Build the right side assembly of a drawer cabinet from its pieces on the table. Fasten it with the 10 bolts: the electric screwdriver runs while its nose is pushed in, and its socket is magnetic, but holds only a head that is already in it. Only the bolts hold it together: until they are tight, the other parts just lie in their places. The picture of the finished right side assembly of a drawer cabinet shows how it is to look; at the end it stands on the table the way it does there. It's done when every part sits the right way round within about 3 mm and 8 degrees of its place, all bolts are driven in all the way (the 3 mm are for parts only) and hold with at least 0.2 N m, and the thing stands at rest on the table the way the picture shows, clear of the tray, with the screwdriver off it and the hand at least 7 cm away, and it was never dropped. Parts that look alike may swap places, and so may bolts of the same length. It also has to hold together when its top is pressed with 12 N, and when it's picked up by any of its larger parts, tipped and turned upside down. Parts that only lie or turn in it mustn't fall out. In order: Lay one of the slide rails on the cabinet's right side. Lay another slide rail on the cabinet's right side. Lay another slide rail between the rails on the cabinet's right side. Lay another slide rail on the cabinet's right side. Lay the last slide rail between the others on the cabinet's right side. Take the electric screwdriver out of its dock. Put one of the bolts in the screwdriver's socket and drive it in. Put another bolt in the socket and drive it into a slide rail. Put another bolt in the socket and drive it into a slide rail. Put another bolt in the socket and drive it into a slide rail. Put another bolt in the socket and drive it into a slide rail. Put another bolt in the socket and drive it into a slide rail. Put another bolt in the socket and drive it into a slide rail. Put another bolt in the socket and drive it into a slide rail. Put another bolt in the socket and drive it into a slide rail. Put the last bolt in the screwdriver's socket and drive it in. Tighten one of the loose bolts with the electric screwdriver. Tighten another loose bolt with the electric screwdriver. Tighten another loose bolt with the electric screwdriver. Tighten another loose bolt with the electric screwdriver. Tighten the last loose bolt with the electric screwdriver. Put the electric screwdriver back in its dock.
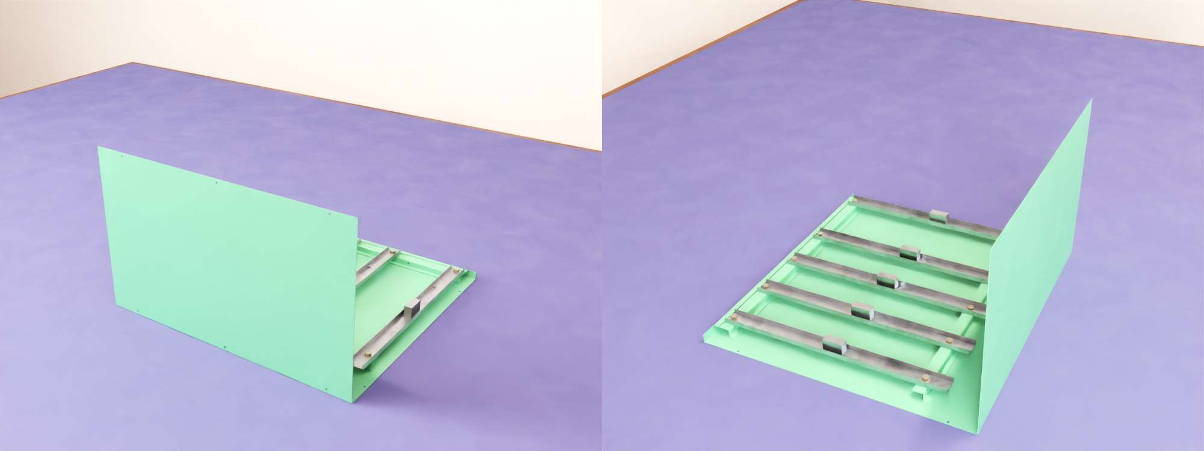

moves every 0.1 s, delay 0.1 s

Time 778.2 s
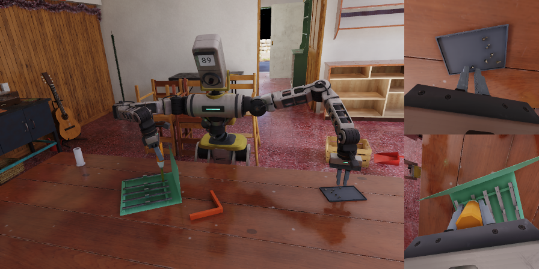C522 R446632510526597504516500401032e389589566 L638660481500600501407500536014e634573545

hold
hold
hold
hold
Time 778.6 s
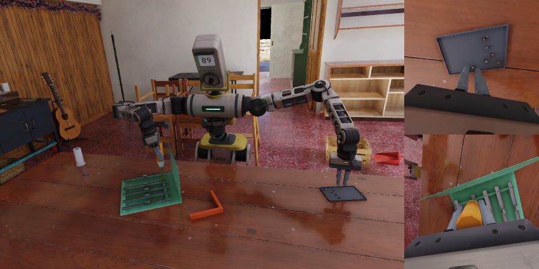C522 R446632510526597504516500401032e389589566 L638659481500600501407500536014e634573545

hold
hold
hold
hold
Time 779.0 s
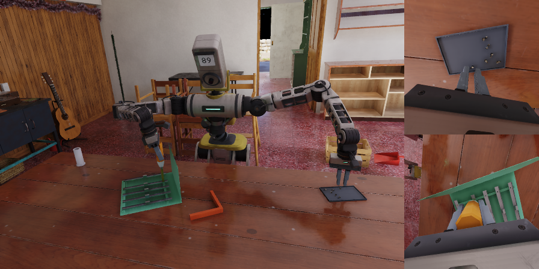C522 R446632510526597504516500401032e389589566 L638659481500600501407500536014e634573545

hold
hold
hold
hold
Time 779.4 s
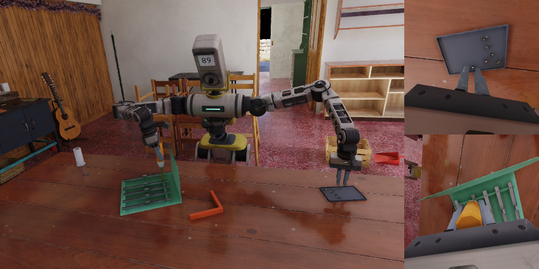C522 R446632510526597504516500401032e389589566 L638659481500600501407500536014e634573545

hold
hold
hold
hold
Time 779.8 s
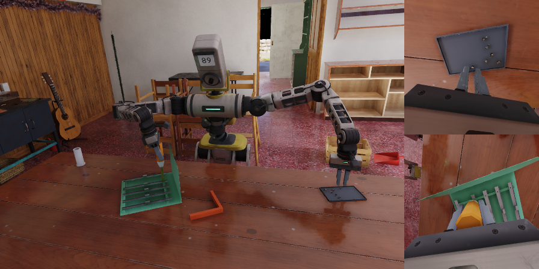C522 R446632510526597504516500401032e389589566 L638659481500600501407500536014e634573545

hold
hold
hold
hold
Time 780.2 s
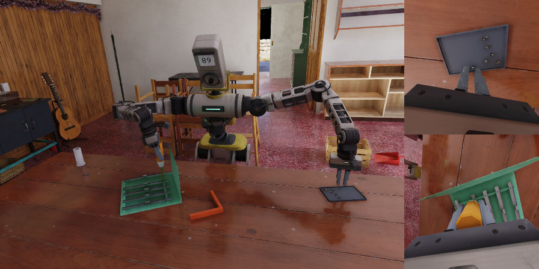C522 R446632510526597504516500401032e389589566 L638659481500600501407500536014e634573545

hold
hold
hold
hold
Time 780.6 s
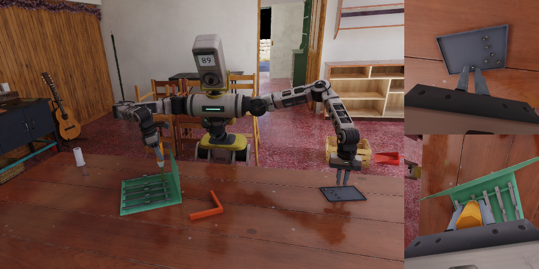C522 R446632510526597504516500401032e389589566 L638659481500600501407500536014e634573545

hold
hold
hold
hold
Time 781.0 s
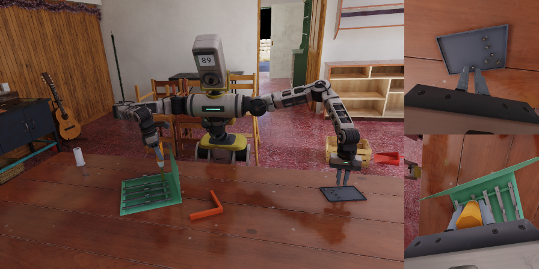C522 R446632510526597504516500401032e389589566 L638659481500600501407500536014e634573545

L500502500
L499504499
L499504499
L500503499
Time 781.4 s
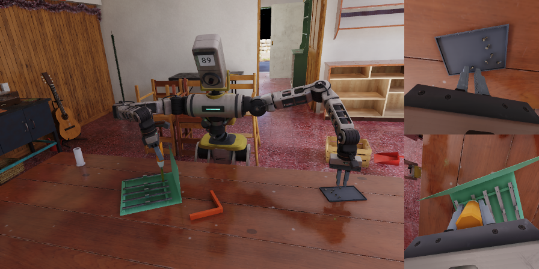C522 R446632510526597504516500401032e389589566 L638660480500600501407500536014e634574545

L500503499
L499504499
L499503499
L499503499
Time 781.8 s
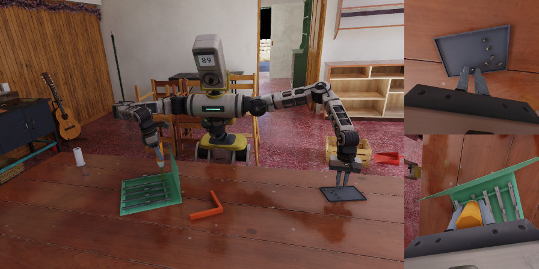C522 R446632510526597504516500401032e389589566 L637662480500600501407500536014e635575544

L499503499
L500504499
L500503499
L499503499
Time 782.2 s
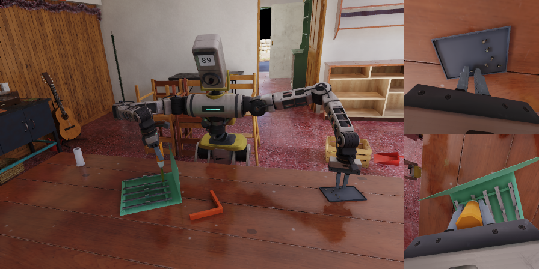C522 R446632510526597504516500401032e389589566 L637663480500600501407500536014e635577544

L499503499
L500504499
L500503499
L499503499
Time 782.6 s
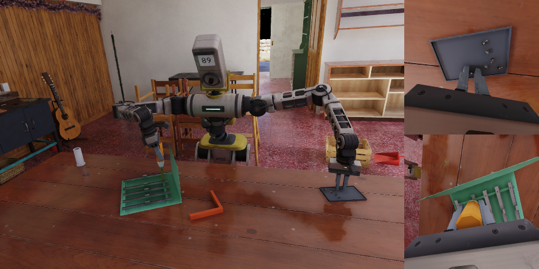C522 R446632510526597504516500401032e389589566 L637665479500600501407500536014e635578543

L499503499
R500499500 L500500500
hold
hold
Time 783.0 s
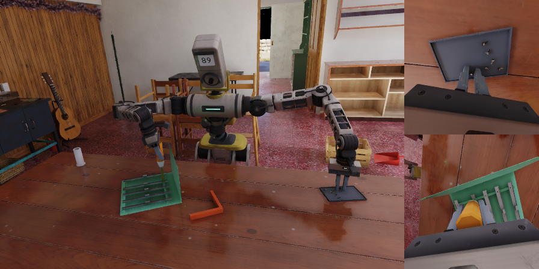C522 R446632510526597504516499401032e389589566 L637665479500600501407500536014e635579543

hold
hold
hold
hold
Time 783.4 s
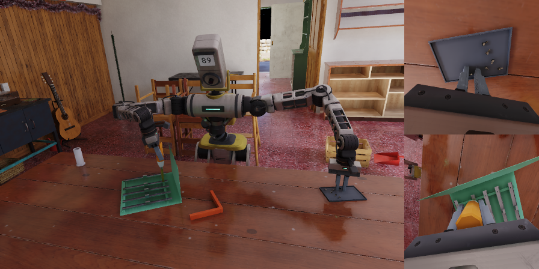C522 R446632510526597504516499401032e389589566 L637665479500600501407500536014e635579543

L500500500500500500493
hold
hold
hold
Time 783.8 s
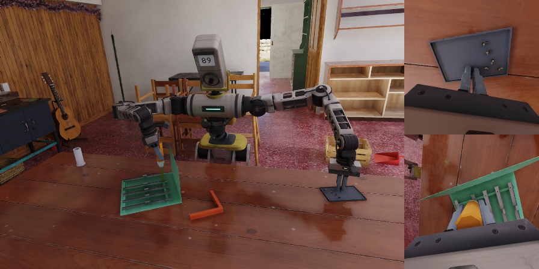C522 R446632510526597504516500401032e389589566 L637665479500600501407500536006e635579543

hold
L501499497
L501498494
L501499493
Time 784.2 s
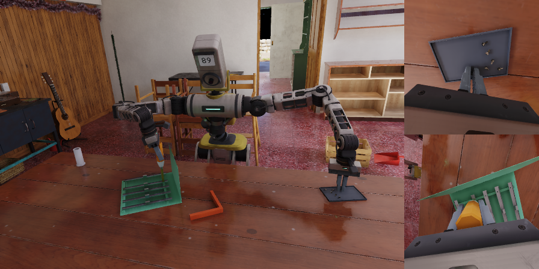C522 R446632510526597504516499401032e389589566 L637665479500600501407500536006e635579543

L501500493
L502500493
L502500494
L501501496
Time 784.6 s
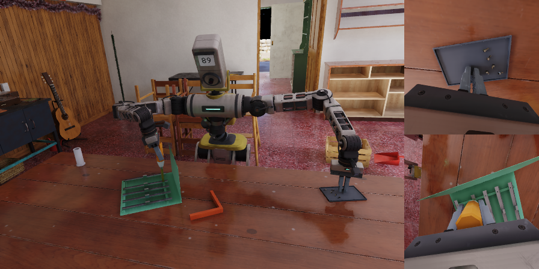C522 R446632510526597504516500401032e389589566 L638665475500600501407500536006e636586542

L500502499500500500507
hold
hold
hold
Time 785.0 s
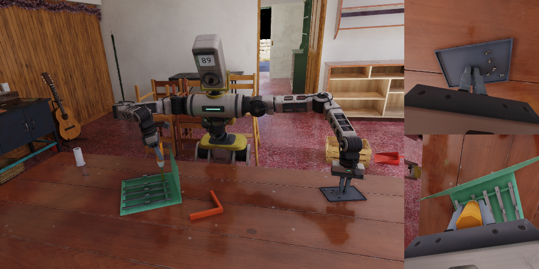C522 R446632510526597504516500401032e389589566 L638665475500600501407499536006e636587542

hold
hold
L500499500
L500495500
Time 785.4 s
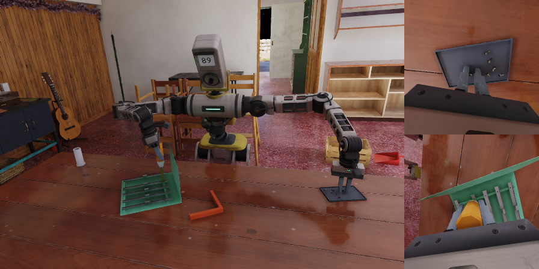C522 R446632510526597504516500401032e389589566 L638665475500600501407500536013e636587542

L500492501
L502494508
L505497515499500500496
L505499512
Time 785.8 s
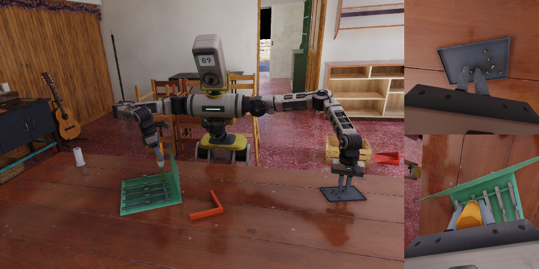C522 R446632510526597504516500401032e389589566 L638663477500600501407500536013e635579543

L502500505
L500501501
hold
hold
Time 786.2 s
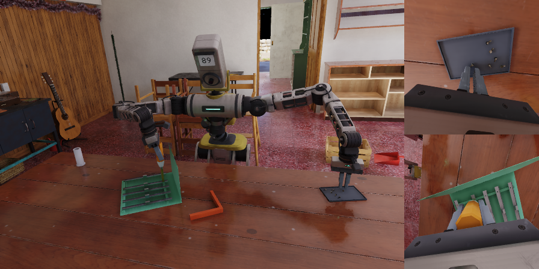C522 R446632510526597504516500401032e389589566 L639662479500600500407500536009e635577544

hold
hold
hold
hold
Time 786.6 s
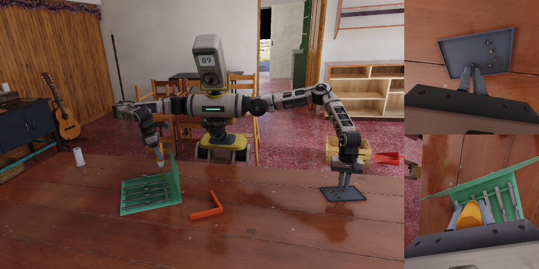C522 R446632510526597504516500401032e389589566 L639662479500600500407500536009e635577544

hold
hold
hold
hold
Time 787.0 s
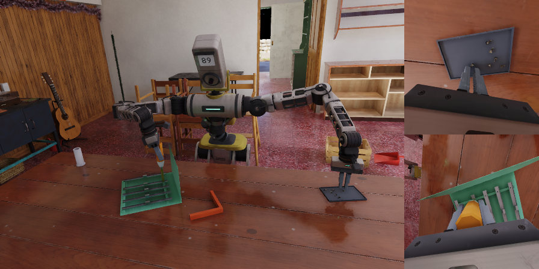C522 R446632510526597504516500401032e389589566 L639662479500600500407500536009e635577544

hold
hold
hold
hold
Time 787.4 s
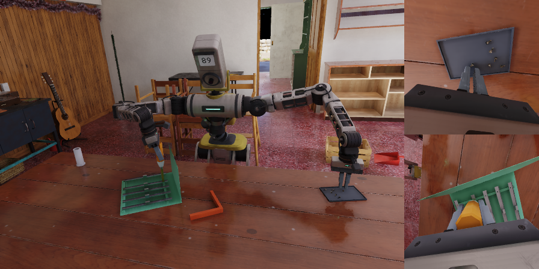C522 R446632510526597504516500401032e389589566 L639662479500600500407500536009e635577544

hold
hold
hold
hold
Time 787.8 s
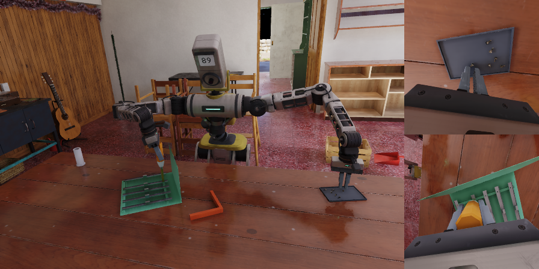C522 R446632510526597504516500401032e389589566 L639662479500600500407500536009e635577544

hold
hold
L500503500
L501505500
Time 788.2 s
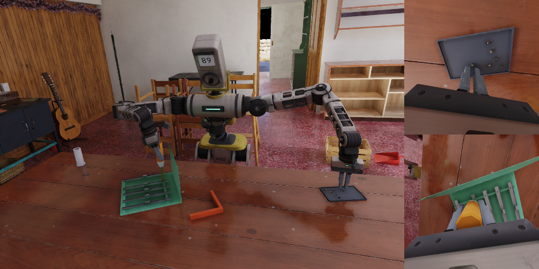C522 R446632510526597504516500401032e389589566 L639662479500600500407500536009e635577544

L501505500
L501504500
L501504500
L501504500
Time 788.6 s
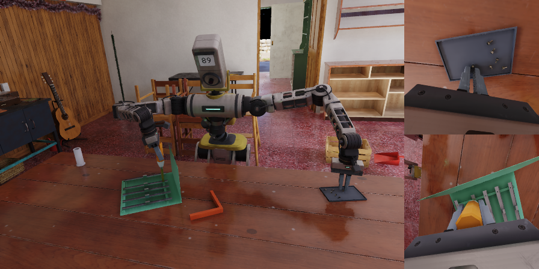C522 R446632510526597504516500401032e389589566 L639665479500600500407500536009e635579544

L500503500
L500504500
L501506500
L500500500
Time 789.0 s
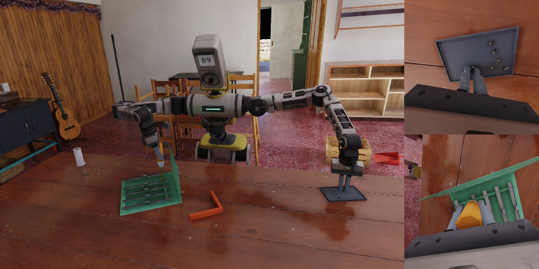C522 R446632510526596504516499401032e389589566 L640665479500600500407500536009e635579544

hold
hold
hold
hold
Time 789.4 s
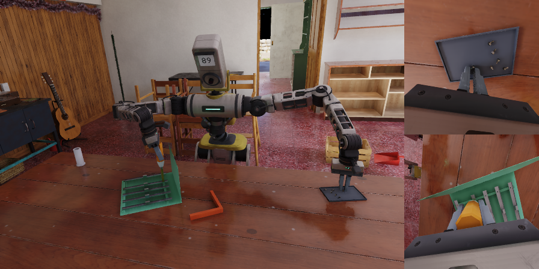C522 R446632510526597504516500401032e389589566 L639665479500600500407500536009e635579544

hold
hold
hold
hold
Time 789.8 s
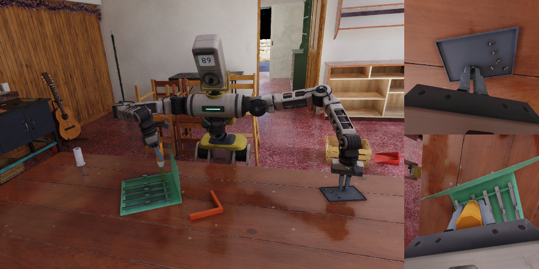C522 R446632510526597504516500401032e389589566 L639665479500600500407500536009e635579544

hold
hold
hold
hold
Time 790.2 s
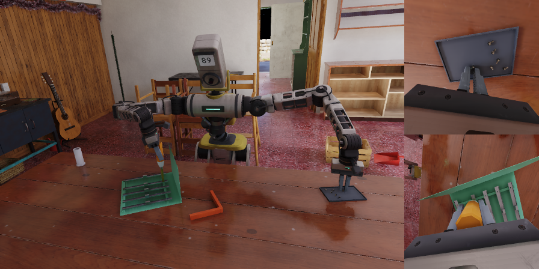C522 R446632510526597504516500401032e389589566 L639665479500600500407500536009e635579544

L500500500500500500491
R498500499500500498500
R495500499501500495500
R490501497503500490500
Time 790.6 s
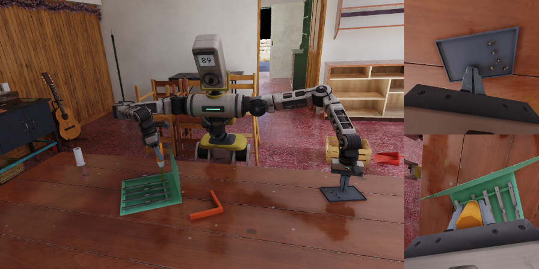C522 R445632510528596504516500401032e389590567 L640665479500600500407500536002e635579544

R486501496504500486500
R483502496504500484500
R482502496504500483500
R483503495505500484500
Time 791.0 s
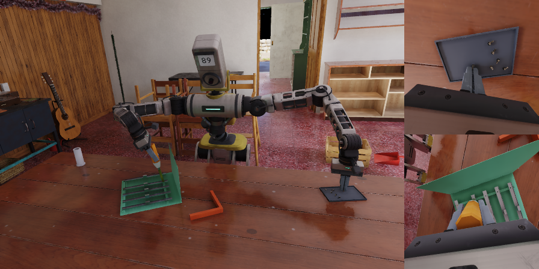C522 R439632508547588509516502401032e388594571 L639665479500600500407500536002e635579544

R484504496505500485500
R487503497504500488500
R490502498503500491500
R493498498502500495500
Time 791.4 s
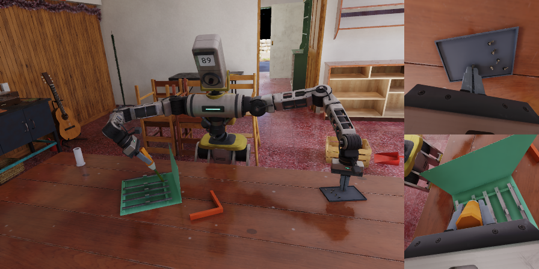C522 R432634507564575514516504401032e388597570 L639665479500600500407500536002e635579544

R495495498
R500493494499500502500
R506493488498500505500
R507494489499500504500
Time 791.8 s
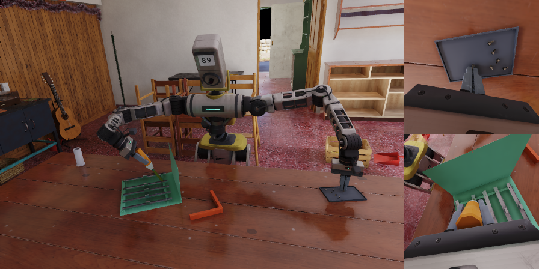C522 R431633505566574515516505401032e388597569 L639665479500600500407500536002e635579544

R503497495500500502500
hold
hold
hold
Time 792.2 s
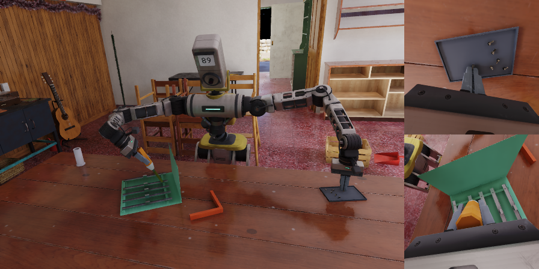C522 R433631502563577514517504401032e389596566 L639665479500600500407500536002e635579544

hold
hold
hold
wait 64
L501496500
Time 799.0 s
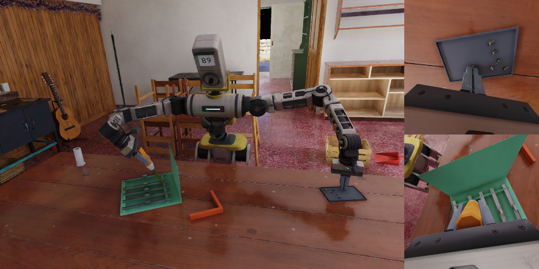C522 R433631502563577514517504401032e389596566 L639665479500600500407500536002e635579544

L499491500
L489486501499502501500
L476484502497505501500
L463486502494511503500
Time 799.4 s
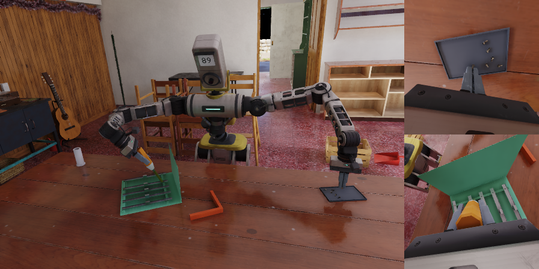C522 R433631502563577514517504401032e389596566 L636661479500600499408500538002e635576544

L454490502491515505500
L450493503489518507500
L449494504489519508500
R500495500 L448495504490520509500
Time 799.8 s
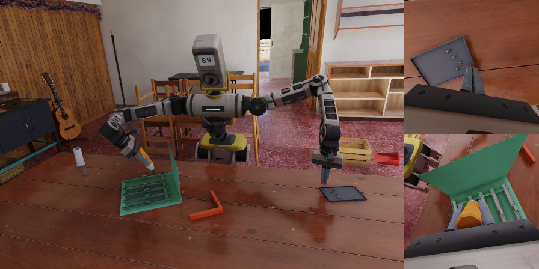C522 R433631502563577514517504401032e389596566 L614656480489598485421500561002e634567550

R500488500 L448495504491520509500
R501477500499499501500 L448495504491520510500
R502467500499498502500 L448496505492520511500
R506459500499496504500 L447497506493520512500
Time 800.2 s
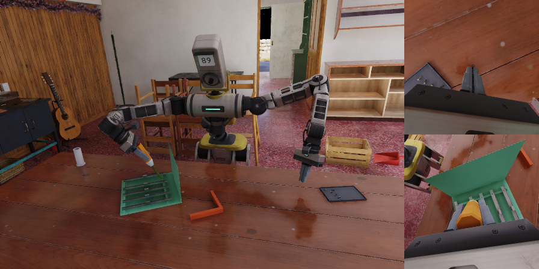C522 R433625502562577514517504402032e389594566 L594654482472594479440500580002e634568552

R511455500499495505500 L447497505494520512500
R516454500498495505500 L448496505494520512500
R520455500498495505500 L448496506495519513500
R524458500498495505500 L448496508496519513500
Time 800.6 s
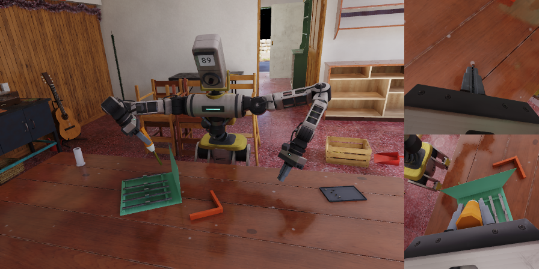C522 R438606502555582516524503403032e392586561 L571653485450585482466500594002e637577550

R528461500498495505500e515474483 L448496508497520513500
R532465500498495505500 L449496508499520513500
R536468499498495505500 L449496508499519514500
R540473499498495505500 L449496509500519514500
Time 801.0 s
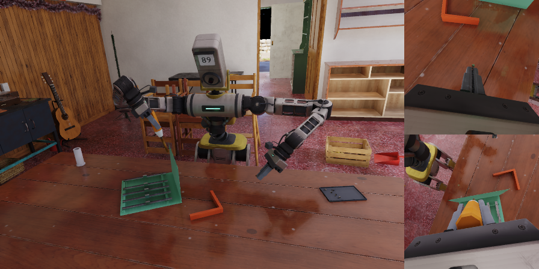C522 R451590502547587518531503405032e399576553 L549651488431573497495499600002e636595542

R542477500497495505500e524473486 L450496510501520513500
R544484500497495505500 L450497509502520513500
R545490499497495505500 L450497509503519513500
R546499498497495504500 L451497510504519513500
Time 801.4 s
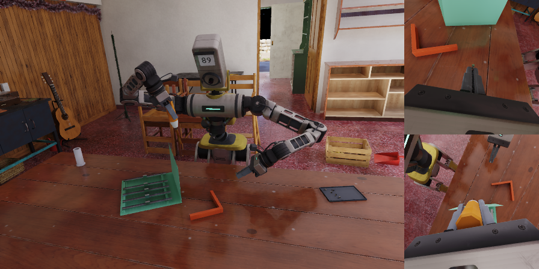C522 R472581502537591517539502408032e412564544 L524650493420555524528499596002e622624528

R546507499497495504500 L452497510504519512500
R543519500497495504500 L452497511505519512500
R538528499497495505500e519500488 L454497511506519511500
R528536500497496504500 L461497510507519510500
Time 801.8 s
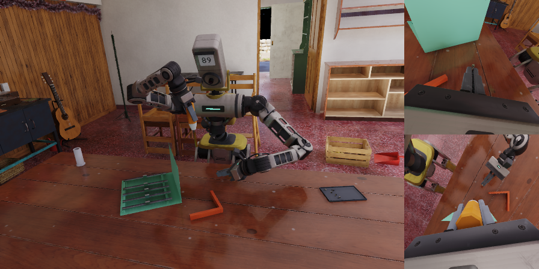C522 R489587502531594516545501411032e421562538 L506648497422540548552500585002e606634519

R519539500497496504500 L470497508507518509500
R510537500497496504500 L480498505506513507500
R505531500497496503500 L488498503504508505500
R501520500 L494499502502504502500
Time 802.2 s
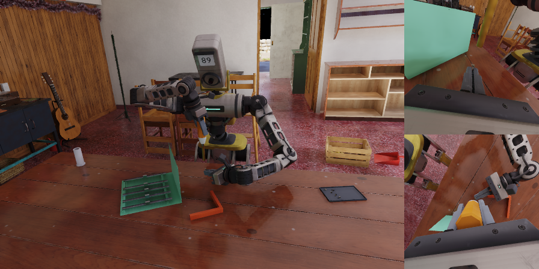C522 R496603501524596513550500414032e425565534 L495647500431525568570500571002e587639511

R499512500500499501500
R499505500
hold
hold
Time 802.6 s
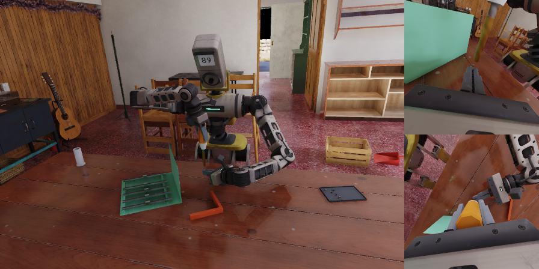C522 R496608501522597513552500415032e424568533 L494647500433524570572500569002e584640511

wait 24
R500500500
R500501500
R499502500
hold
